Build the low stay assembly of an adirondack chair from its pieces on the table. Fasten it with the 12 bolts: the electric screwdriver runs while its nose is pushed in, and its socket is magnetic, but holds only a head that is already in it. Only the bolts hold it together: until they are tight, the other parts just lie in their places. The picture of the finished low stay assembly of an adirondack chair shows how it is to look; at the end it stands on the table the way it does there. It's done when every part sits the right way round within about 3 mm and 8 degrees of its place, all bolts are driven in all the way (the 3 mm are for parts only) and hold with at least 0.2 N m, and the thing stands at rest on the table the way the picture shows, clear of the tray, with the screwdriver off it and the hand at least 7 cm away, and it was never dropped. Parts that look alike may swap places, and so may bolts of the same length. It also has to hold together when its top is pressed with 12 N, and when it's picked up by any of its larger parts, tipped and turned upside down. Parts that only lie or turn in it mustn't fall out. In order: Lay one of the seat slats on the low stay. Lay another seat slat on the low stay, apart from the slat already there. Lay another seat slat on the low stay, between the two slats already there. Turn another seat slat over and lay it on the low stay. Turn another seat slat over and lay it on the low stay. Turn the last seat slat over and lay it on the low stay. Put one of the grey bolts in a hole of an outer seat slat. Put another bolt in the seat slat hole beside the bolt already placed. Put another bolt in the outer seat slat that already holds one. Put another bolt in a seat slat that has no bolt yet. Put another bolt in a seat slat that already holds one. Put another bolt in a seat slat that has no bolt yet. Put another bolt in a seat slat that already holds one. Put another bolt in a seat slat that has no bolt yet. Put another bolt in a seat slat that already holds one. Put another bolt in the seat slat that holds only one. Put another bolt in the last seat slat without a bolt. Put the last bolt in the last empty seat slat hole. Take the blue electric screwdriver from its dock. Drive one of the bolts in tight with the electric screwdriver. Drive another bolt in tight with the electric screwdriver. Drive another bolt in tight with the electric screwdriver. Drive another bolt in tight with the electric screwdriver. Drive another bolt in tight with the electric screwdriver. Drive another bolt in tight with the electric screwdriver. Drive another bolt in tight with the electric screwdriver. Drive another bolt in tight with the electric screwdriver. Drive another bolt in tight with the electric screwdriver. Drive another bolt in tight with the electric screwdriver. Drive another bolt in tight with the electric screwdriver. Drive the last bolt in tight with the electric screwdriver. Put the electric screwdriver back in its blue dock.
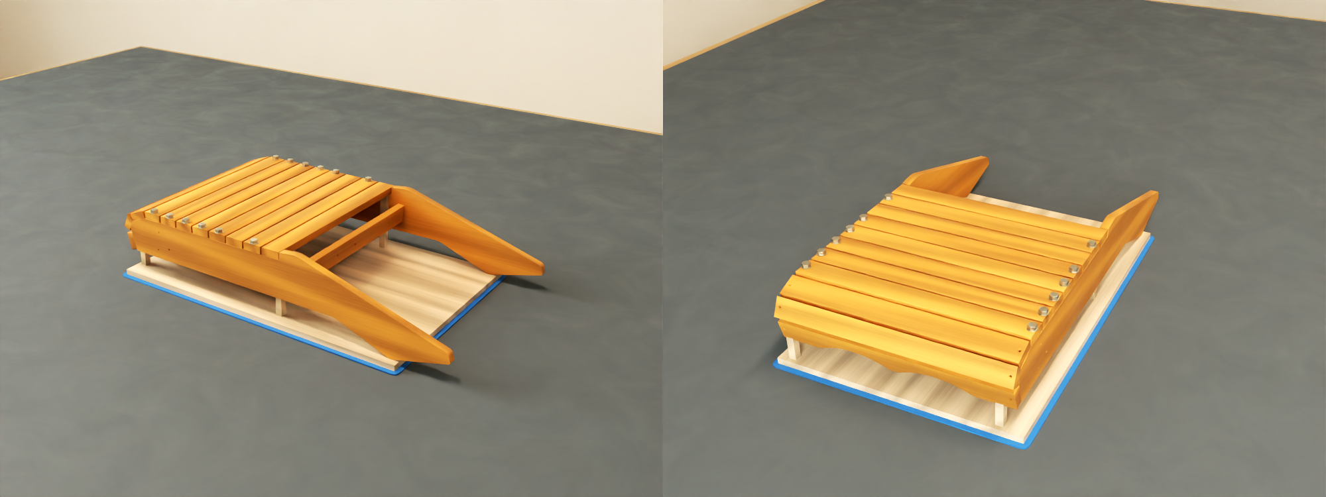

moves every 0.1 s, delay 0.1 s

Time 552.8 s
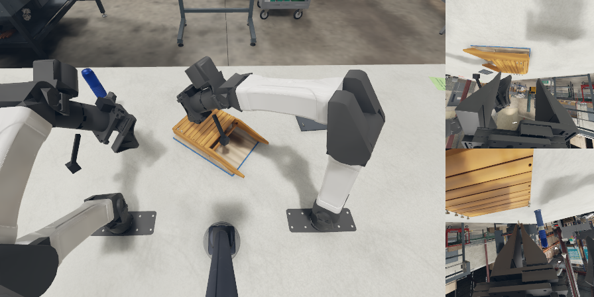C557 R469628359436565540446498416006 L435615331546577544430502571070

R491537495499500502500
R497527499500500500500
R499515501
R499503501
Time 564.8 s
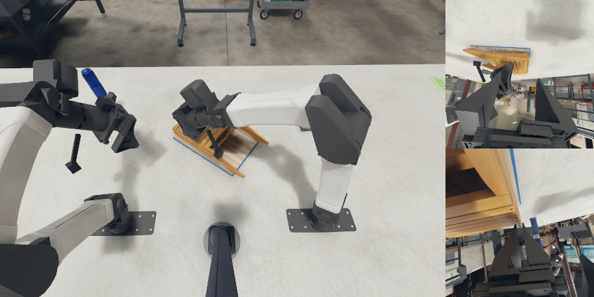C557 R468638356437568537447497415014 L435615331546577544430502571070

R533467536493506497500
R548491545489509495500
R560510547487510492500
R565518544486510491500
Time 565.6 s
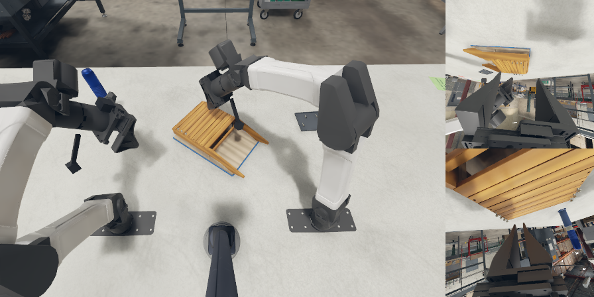C557 R493633381450577540431492428014 L435615331546577544430502571070

R572521524487508490500
R576523519486508490500
R580523515486509489500
R583523513486509488500
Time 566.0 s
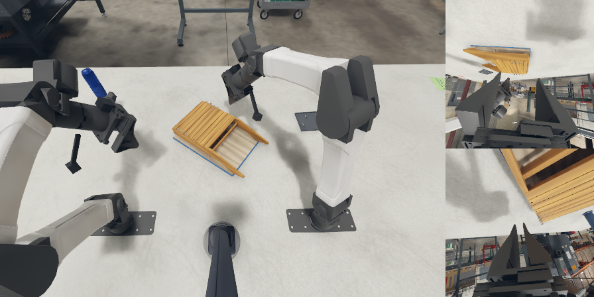C557 R514637390461584537422492438014 L435615331546577544430502571070

R584521509485509488500
R585518504485509489500
R584515500485509489500
R585514496484509490500
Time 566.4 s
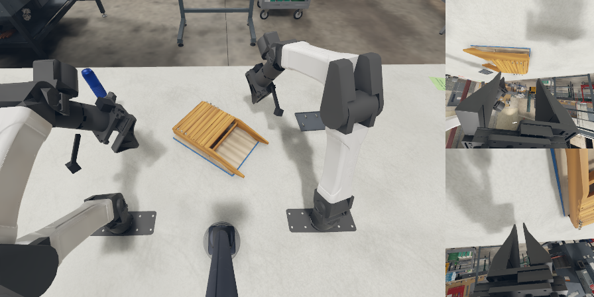C557 R537642395473591531415492448014 L435615331546577544430502571070

R584513492484509490500
R583512489483509490500
R582512483483509490500
R581511477482509491500
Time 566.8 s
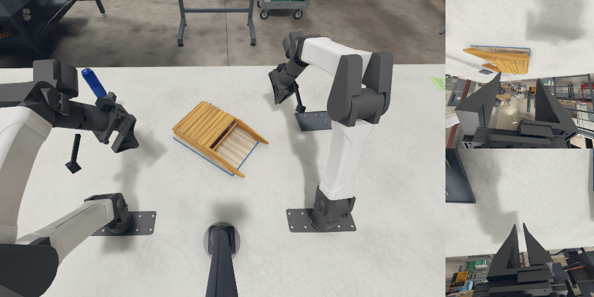C557 R560644395483596523409493460014 L435615331546577544430502571070

R579508473482509491500
R579505470482510491500
R577502468482510492500
R575499464482510492500
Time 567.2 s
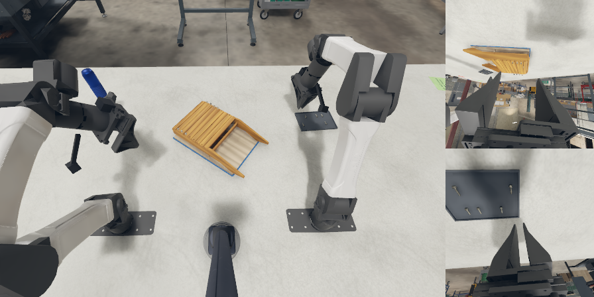C557 R579645390491599513405495470014 L435615331546577544430502571070

R568509465484508493500
R558525470487507494500
R540533481492504496500
R520534493498502498500
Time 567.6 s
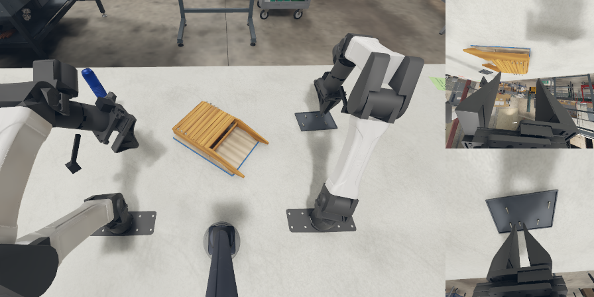C557 R601646382498600501402498483014 L435615331546577544430502571070

R507526500502500499500
R501512506506499499500
R500505508506499499500
R499502506503499500500
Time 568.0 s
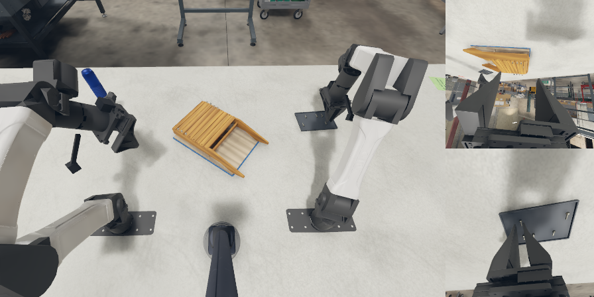C557 R603652379499600499401499485014 L435615331546577544430502571070

R499501504
R498500503
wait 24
R498500501500501500500
R496499498499504500500
R495499496498506500500
R495498496
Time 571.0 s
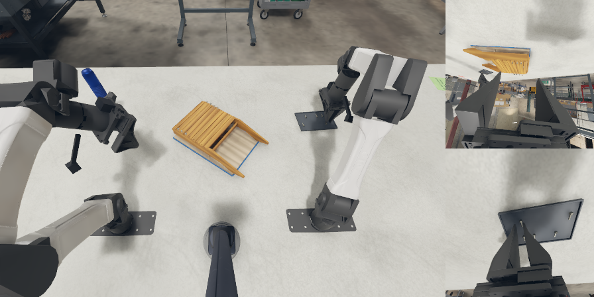C557 R603653380499600500401499486014 L435615331546577544430502571070

R496498497499505500500
R498499500500502500500
R499499501
R499499502501500500500
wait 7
R499501501500500500500
R499509499498500501500
R499518498496500501500
R499521497495500502500
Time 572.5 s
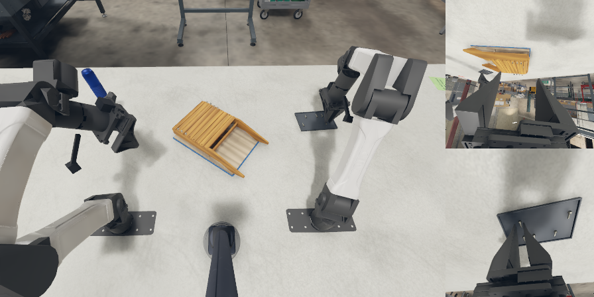C557 R603653380499600500401499488014 L435615331546577544430502571070

R499522496
R499515497496500501500
R499505500499500500500
R499502500500500500500
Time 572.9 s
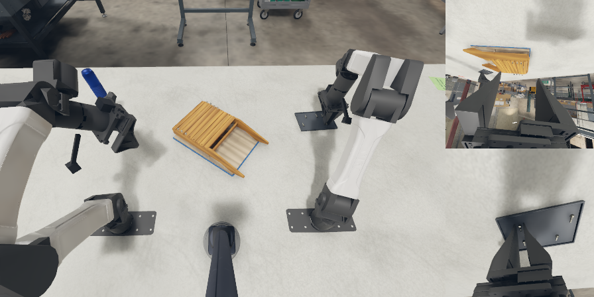C557 R603656379498600497401498489014 L435615331546577544430502571070

hold
hold
hold
R499502500
R499502500500500500486
hold
R498502500
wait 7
R498498500
R499478497501504500500
R499459494502511499500
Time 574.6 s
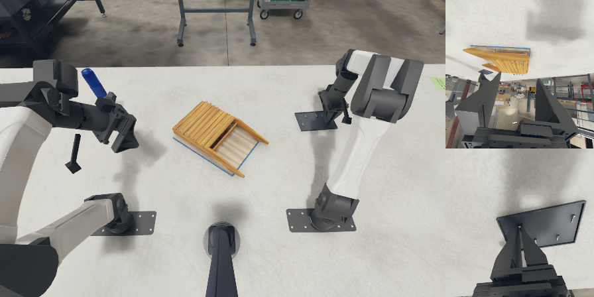C557 R603656379499600497401499489006 L435615331546577544430502571070

R498460488502526499500
R497468484503541498500
R497476481503553498500
R498487477502560498500
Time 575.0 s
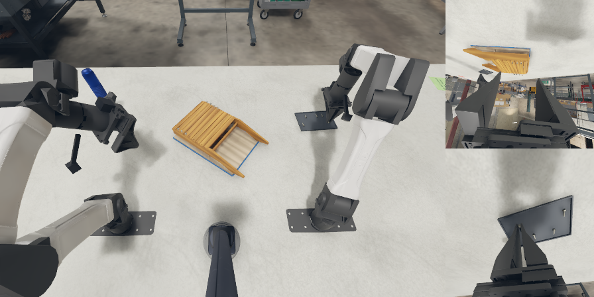C557 R603649377499600498400499505006 L435615331546577544430502571070

R497495476500562500500
R497497481500562499500
R498495486502561498500
R500493490503560497500
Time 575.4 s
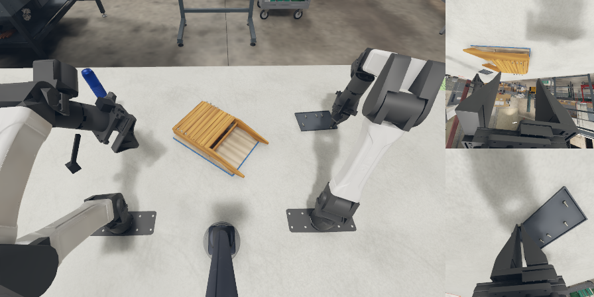C557 R602649369498600495415501553006 L435615331546577544430502571070

R502492492504560497500
R503493493503560497500
R505495494503560497500
R506496494502560498500
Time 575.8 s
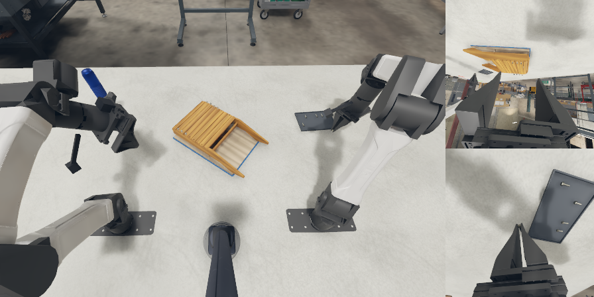C557 R602648364498600496451503587006 L435615331546577544430502571070

R507497493502560498500
R509497493502559498500
R509497493502559498500
R509497494503559499500
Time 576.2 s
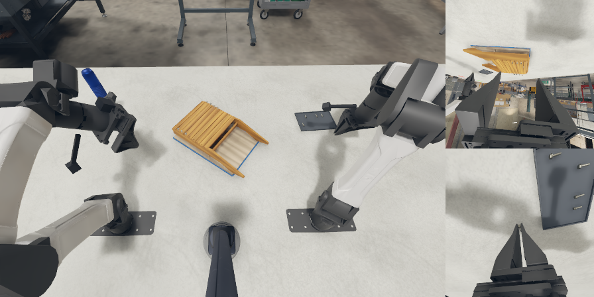C557 R604649360497600495505505600006 L435615331546577544430502571070

R511499494502559498500
R513501493502556498500
R514506495503549497500
R513511497504539497500
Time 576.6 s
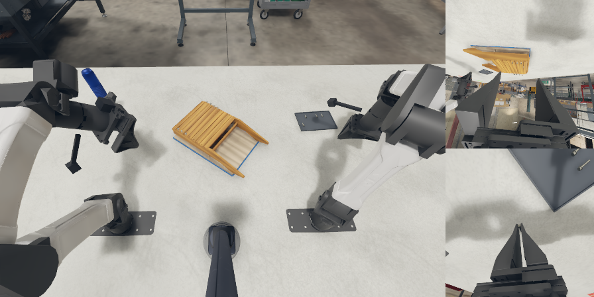C557 R606650356497600496550505586006 L435615331546577544430502571070

R509518500504524497500
R506523503503512498500
R504519505503504499500
R503513506503500499500
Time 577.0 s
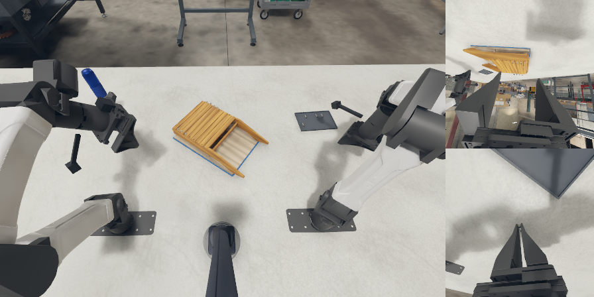C557 R607655355498600497564504576006 L435615331546577544430502571070

R502506505
R501501504502499500500
R500499502
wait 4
R499501501
R499505500499500501500
R499510499497500502500
R499512498
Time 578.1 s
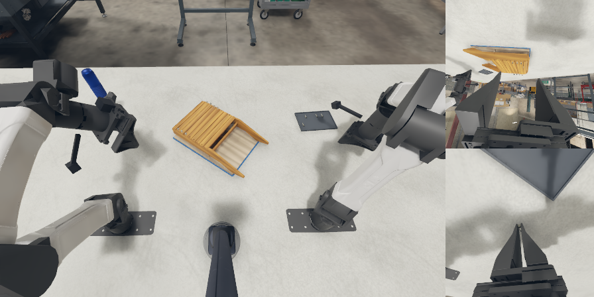C557 R608655357499600499564501577006 L435615331546577544430502571070

R499512498
R500507499
R501502501500500500500
R501501501
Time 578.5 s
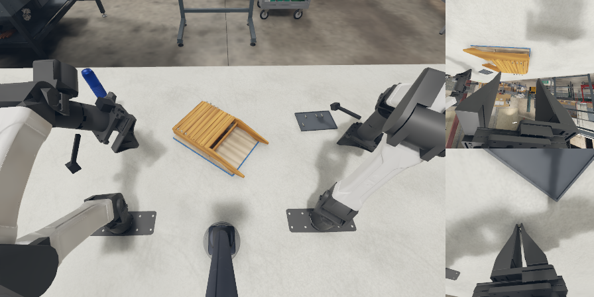C557 R608657356498600497564503577006 L435615331546577544430502571070

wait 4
R501501501500500500514
R501501501500500500506
hold
hold
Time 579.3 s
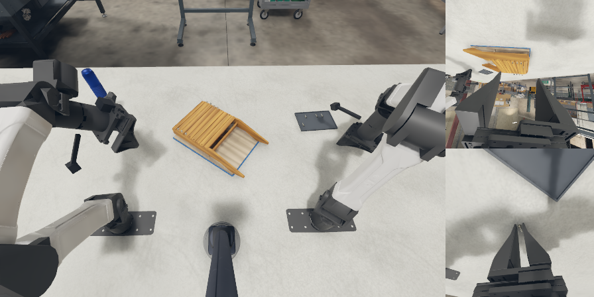C557 R608657356498600497564503577012 L435615331546577544430502571070

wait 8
R500492500500497499508
R498477499499491498500
R496472495497480497500
R495477490495465497500
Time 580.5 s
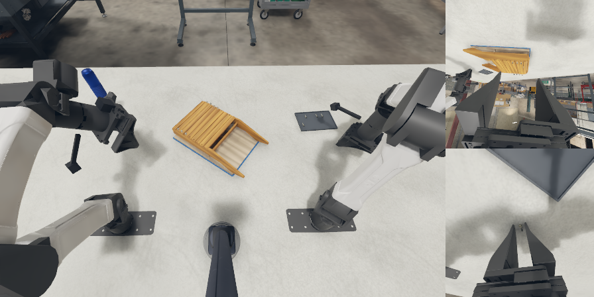C557 R607655355498600496562505579020 L435615331546577544430502571070

R493483486494452497500
R491488481492444498500
R492489478490440499500
R495488480490440500500
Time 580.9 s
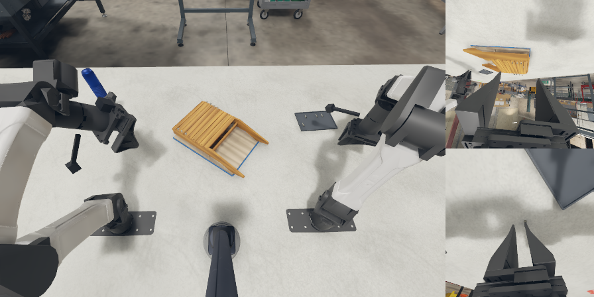C557 R605652353502600491527508596020 L435615331546577544430502571070

R497487482491440501500
R499489482490441502500
R499492483489441503500
R501493485489442504500
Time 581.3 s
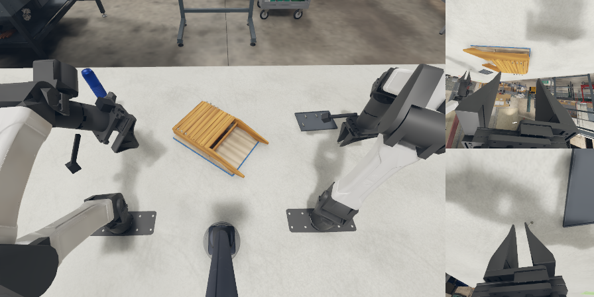C557 R604648349507599487478514597020 L435615331546577544430502571070

R502494488489442505500
R504494490489442506500
R505495493489442507500
R506496495489442507500
